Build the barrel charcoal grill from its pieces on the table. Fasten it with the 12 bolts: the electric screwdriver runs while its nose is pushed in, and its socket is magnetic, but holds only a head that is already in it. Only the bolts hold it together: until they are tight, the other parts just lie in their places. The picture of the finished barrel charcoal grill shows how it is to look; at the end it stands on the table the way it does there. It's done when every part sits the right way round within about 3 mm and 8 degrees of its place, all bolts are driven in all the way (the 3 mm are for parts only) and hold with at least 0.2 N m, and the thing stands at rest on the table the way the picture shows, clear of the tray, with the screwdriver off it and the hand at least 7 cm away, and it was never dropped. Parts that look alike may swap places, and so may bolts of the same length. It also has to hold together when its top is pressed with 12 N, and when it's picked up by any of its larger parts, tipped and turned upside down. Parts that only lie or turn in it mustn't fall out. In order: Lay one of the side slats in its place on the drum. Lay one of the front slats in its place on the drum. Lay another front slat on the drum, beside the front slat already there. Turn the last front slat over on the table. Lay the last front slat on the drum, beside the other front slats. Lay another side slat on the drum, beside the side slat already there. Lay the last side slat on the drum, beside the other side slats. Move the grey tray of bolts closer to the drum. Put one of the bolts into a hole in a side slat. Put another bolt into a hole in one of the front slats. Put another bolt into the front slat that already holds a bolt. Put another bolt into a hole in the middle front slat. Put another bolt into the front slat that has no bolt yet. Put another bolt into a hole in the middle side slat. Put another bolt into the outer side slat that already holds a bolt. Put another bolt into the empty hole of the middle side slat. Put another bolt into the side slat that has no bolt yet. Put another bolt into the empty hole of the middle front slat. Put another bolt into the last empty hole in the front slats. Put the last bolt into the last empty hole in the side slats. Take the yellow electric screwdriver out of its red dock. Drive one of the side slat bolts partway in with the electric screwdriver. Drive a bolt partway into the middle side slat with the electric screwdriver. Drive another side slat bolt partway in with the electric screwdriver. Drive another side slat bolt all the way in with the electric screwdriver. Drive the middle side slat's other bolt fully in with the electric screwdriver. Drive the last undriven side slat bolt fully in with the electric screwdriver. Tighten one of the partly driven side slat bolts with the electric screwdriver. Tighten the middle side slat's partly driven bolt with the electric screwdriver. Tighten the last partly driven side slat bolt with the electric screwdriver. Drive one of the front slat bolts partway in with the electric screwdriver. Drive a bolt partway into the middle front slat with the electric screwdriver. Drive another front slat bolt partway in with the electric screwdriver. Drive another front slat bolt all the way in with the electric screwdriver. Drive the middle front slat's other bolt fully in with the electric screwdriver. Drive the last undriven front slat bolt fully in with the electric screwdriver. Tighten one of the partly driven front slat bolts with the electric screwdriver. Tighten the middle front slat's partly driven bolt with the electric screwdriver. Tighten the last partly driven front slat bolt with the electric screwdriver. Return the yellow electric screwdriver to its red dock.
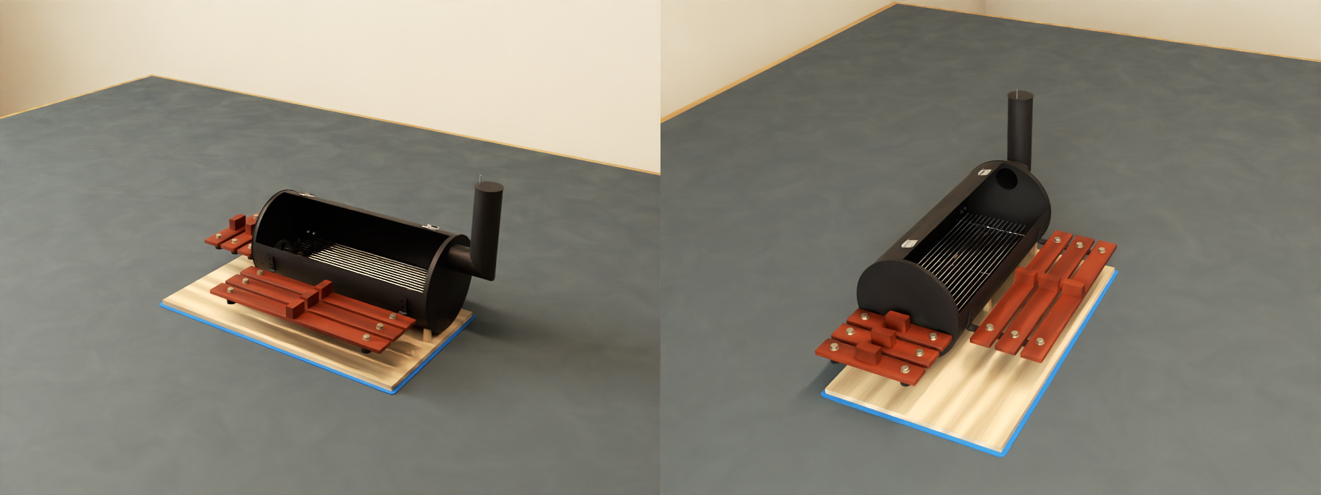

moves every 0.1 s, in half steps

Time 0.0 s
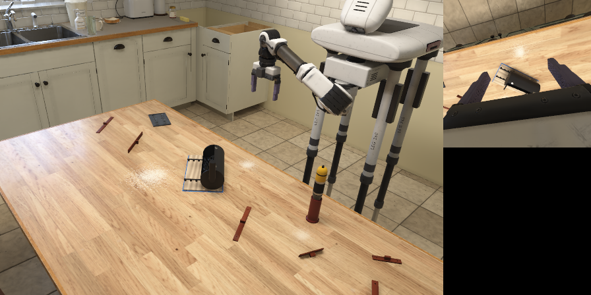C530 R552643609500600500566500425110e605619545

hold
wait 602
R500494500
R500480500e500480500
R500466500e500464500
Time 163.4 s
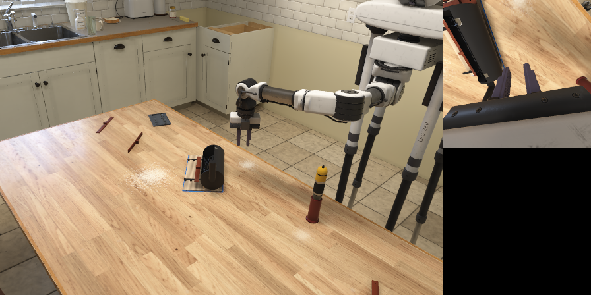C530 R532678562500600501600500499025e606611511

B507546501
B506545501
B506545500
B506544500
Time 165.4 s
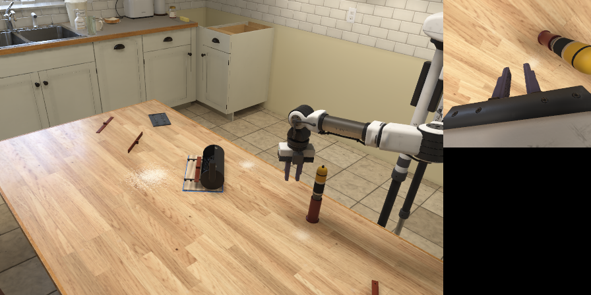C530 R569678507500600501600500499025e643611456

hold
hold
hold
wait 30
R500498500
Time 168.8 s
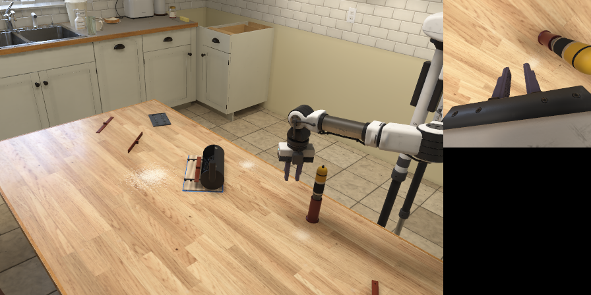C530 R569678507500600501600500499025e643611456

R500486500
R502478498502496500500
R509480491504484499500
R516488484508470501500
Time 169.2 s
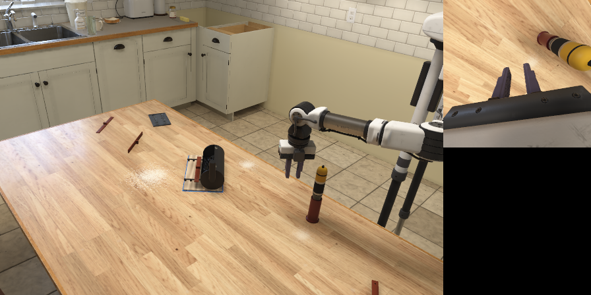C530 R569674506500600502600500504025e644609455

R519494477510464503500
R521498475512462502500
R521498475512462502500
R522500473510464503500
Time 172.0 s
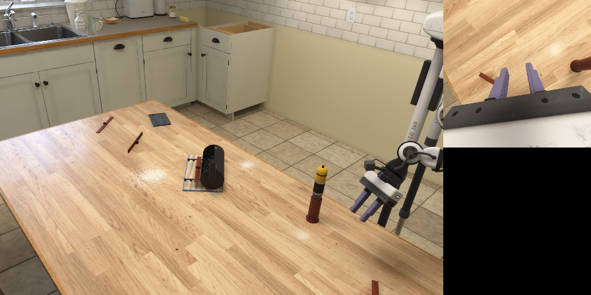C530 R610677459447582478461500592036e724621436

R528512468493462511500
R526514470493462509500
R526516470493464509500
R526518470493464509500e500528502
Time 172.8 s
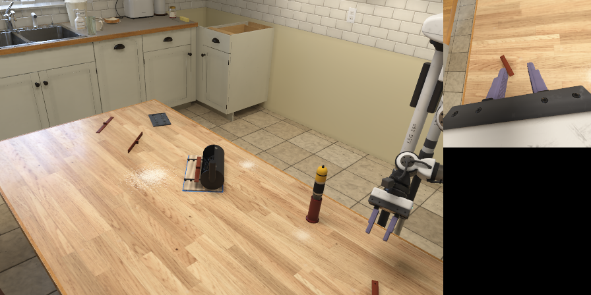C530 R621685446459571443419500559039e725635437

R523556475491462505495e470538502
R519570479490464503500e451514495
R514586486490470503500e434486487
R510592488492478503505e419466483
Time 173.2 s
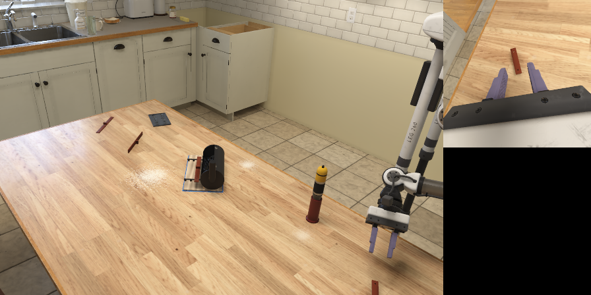C530 R625700442473566430407500536034e715639436

R505574493e429462486
R504550497500496500500e450472491
R502524500
hold
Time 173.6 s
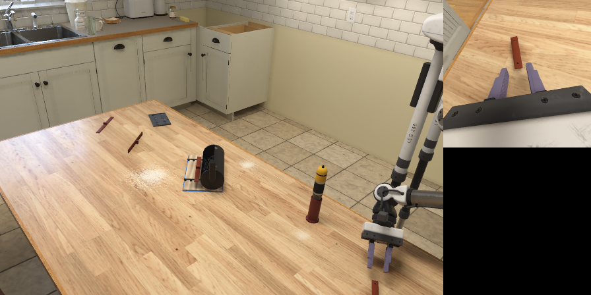C530 R626711441476564427405500531034e704634434

hold
hold
hold
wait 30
R499512494e488488500
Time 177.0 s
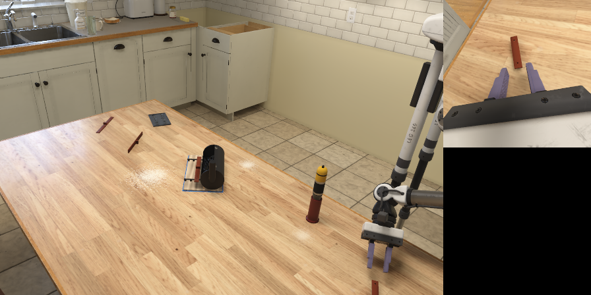C530 R626712441476564427405500531034e704634434

R496528486500502500500e473480498
R493534481e467480499
R494534483e472486500
R494522487
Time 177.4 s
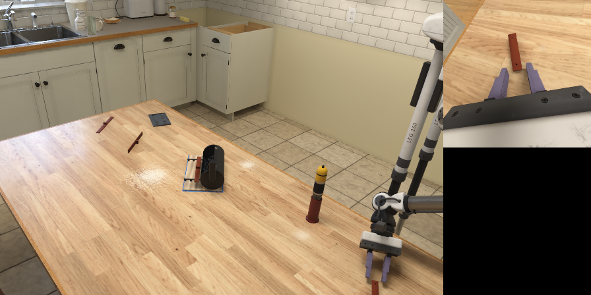C530 R625718437475564427405500532034e699630434

R497516494e486496500
R500508498
hold
hold
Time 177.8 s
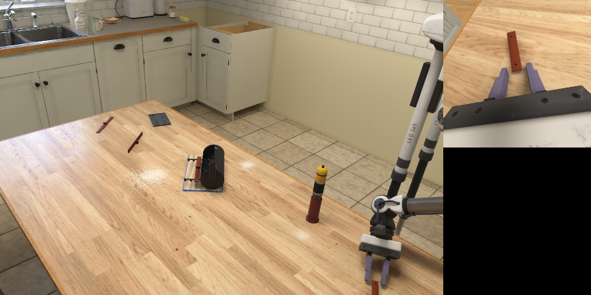C530 R625720436475564427405500532034e697629434

R500500500500500500496
hold
hold
hold
hold
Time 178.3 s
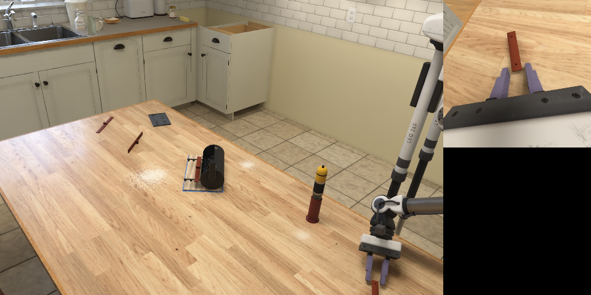C530 R625720436475564427405500532030e697629434

R500500500500500500496
hold
R500500500500500500496
hold
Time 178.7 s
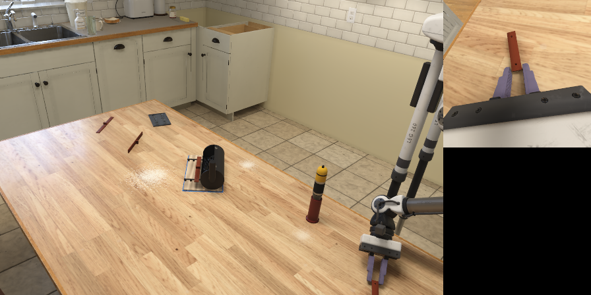C530 R625720436475564427405500532022e697629434

R500500500500500500496
hold
R500500500500500500496
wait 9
R500494500510500497500
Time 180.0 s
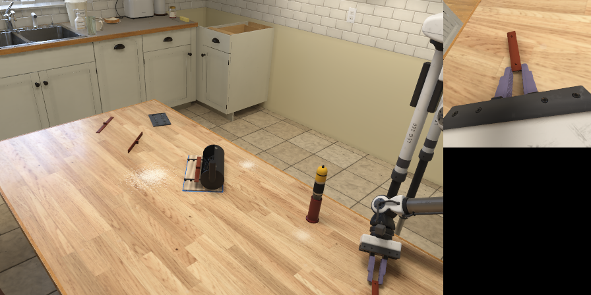C530 R625720436475565428405500532018e697629434

R500486500519500491500
R500478502529500490500
R500476502535500489500
R502472500536500487500e528440500
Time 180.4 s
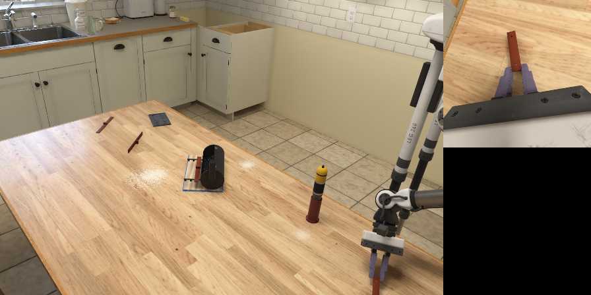C530 R625716437480578441405500532018e702621433

R502472500538500486500
R500472502538500486500
R500474500538500486500
R500474500538500486500
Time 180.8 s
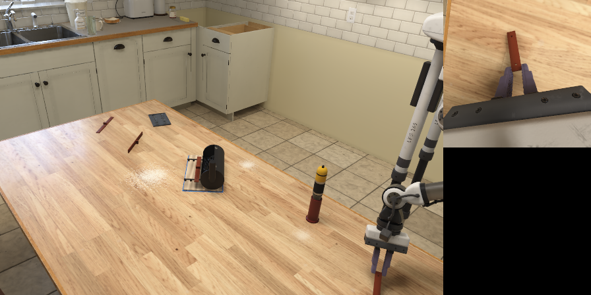C530 R625709437490594468405501532018e707611434

R500476502538500486500
R500476502536500487500
R500478500536500487500
R500480500538500486500
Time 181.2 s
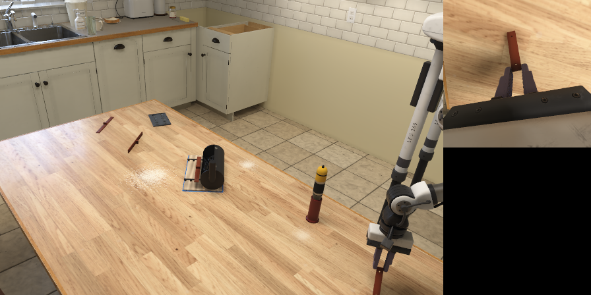C530 R625704437499600495405501533018e708608434

R498482502538500486500
R498484502538500486500
R500486500538500486500
R500488498536500487500
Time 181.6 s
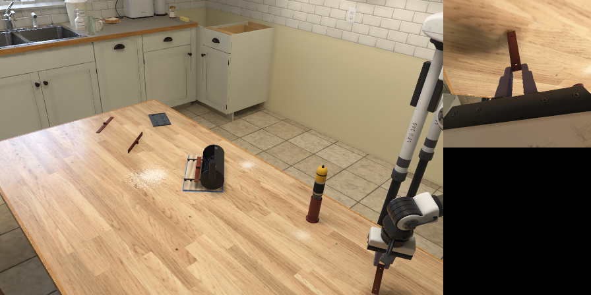C530 R625701437508597524406500533018e705614434

R500490500536500487500
R500494500536500487500
R500498498536500487500
R500500498536500487500
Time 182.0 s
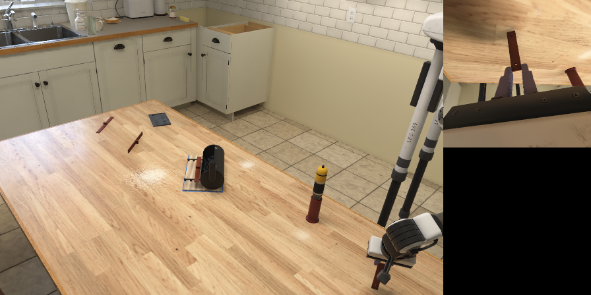C530 R625699437517586549406500533018e698621433

R500500500538500486500
R500504500536500487500
R500508498536500487500
R495510482525500490500
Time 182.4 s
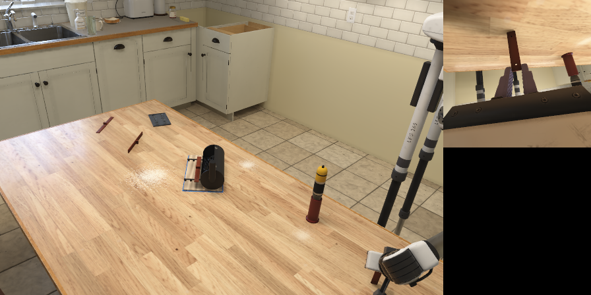C530 R624700436524568570405500533018e688631435

R489512465
R486516458490500501500
R484522458473500508500
R487524464464500513500
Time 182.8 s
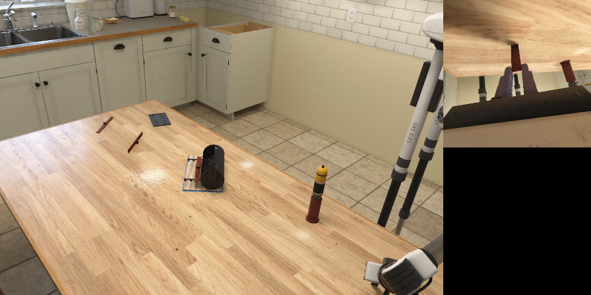C530 R621704427522575563405500533018e681633437

R490524471462500514500
R493524477462500514500
R493524481462500514500
R495524482462500514500
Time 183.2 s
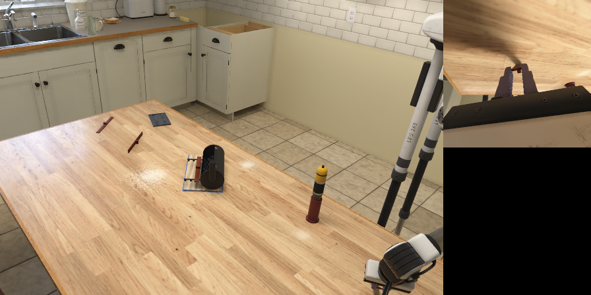C530 R620708423515589543405500533018e689627434

R496526484462500514500
R496530486462500514500
R494532487462500514500
R494536489465500513500
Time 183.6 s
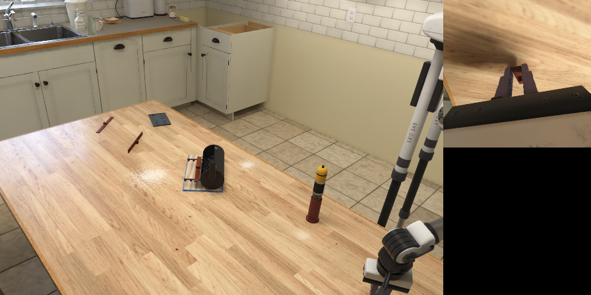C530 R619715419505599513405501533018e696622433

R495540491469500512500
R497534494479500507500
R498524498490500503500
R498512500
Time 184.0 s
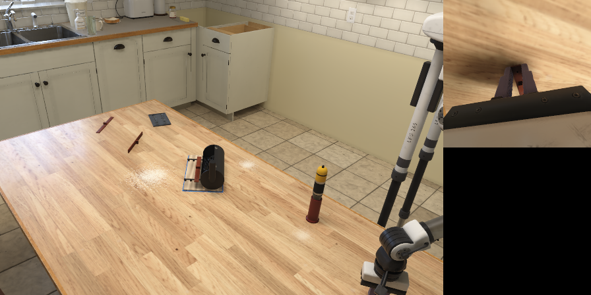C530 R618721418501600500405501533018e697621433

R500506500
hold
R500500500498500500500
hold
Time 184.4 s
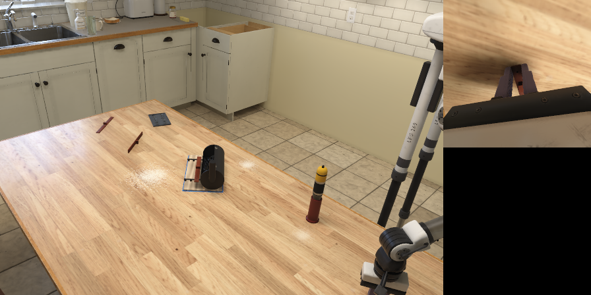C530 R618722418500600500405500533018e697621433

hold
hold
R500500500500500500514
R500500500500500500510
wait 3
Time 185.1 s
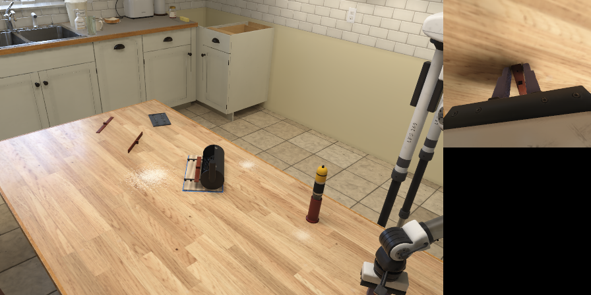C530 R618722418500600500405501533030e697621433

hold
hold
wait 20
R500494500
R500484500
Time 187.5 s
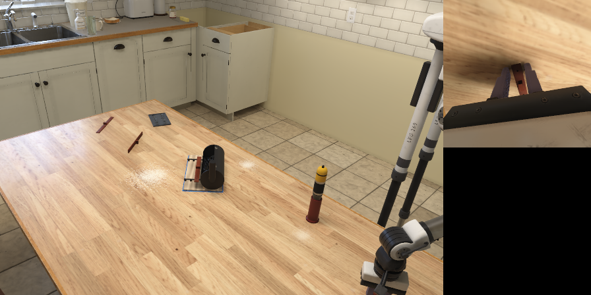C530 R618721418500600500405500533028e697621433

R500470500500508500500
R502454502500520500500
R503454504500530500500
R503468506502536500500
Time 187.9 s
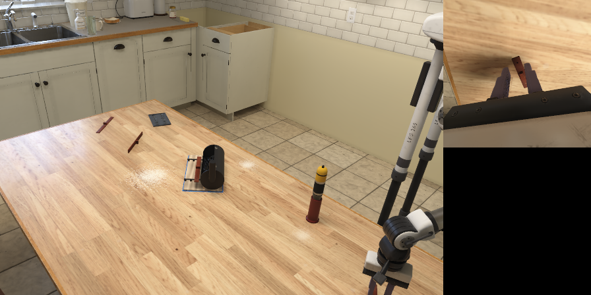C530 R618712419500600499412500547028e699616433

R503482508502538500500
R501488508500538500500
R501492508500536500504
R503494508500536500500
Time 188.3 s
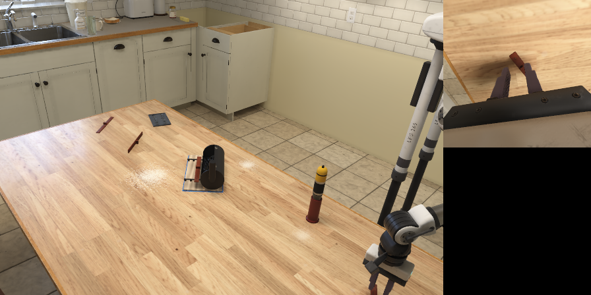C530 R619710421500600500428500570028e700614433

R503496508500538500500
R501496508500538500500
R501498508500538500500
R503498508500538500500
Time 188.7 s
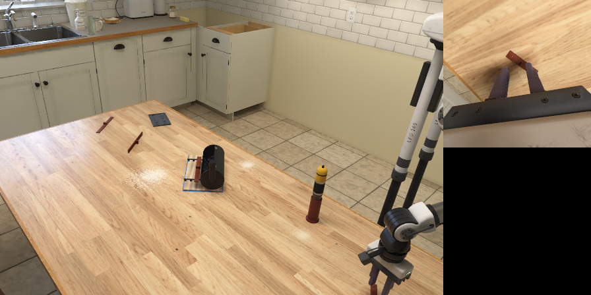C530 R619709422500600500451500587032e701614433

R503500508500538500500
R503500508500538500500
R501500508500538500503
R501500508500536500500
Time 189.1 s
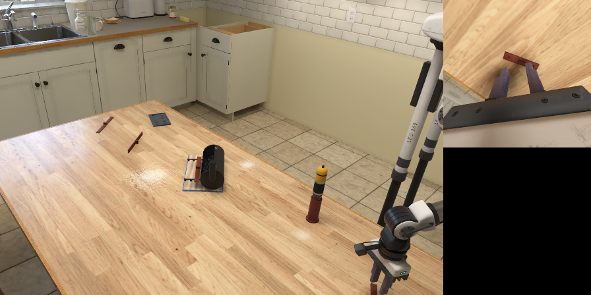C530 R620709424500600499477501597032e702614433

R501500508500536500500
R503500508500538500500
R503502508500538500497
R503502508500538500500
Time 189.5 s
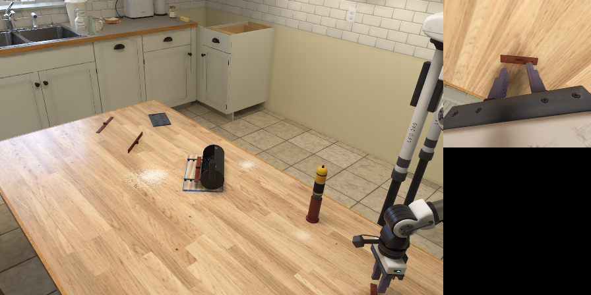C530 R620709426500600499505501600035e703614433

R503502508500538500500
R503502506500536500500
R501504506500530500506
R501508504502522500500
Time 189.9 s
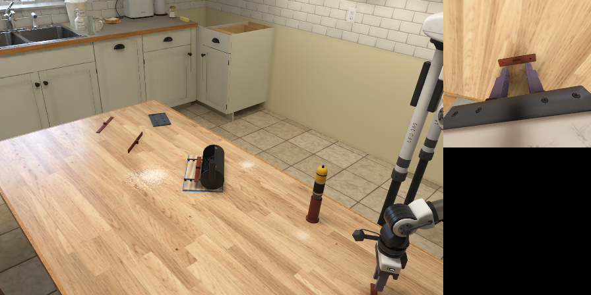C530 R621710427500600499529501596031e703614433

R500508502500512500500
R502504500500504500500
hold
hold
